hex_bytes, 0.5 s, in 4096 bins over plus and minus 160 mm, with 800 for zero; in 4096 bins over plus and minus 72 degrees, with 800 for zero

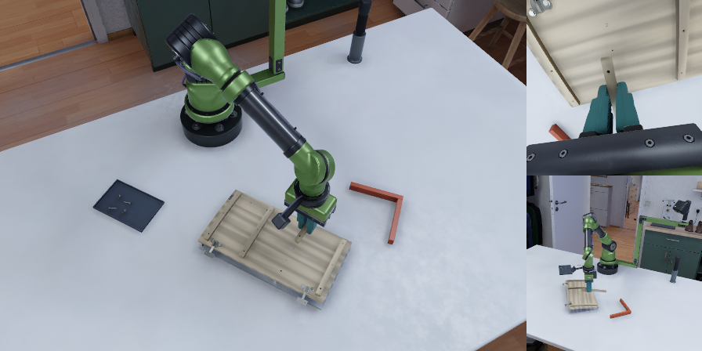R 94 877 505, 2 100 4, -83 -1 56, 11. Camera 967, 0 81 59, 100 0 0

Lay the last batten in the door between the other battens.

A5383A91D7F3806771FEE
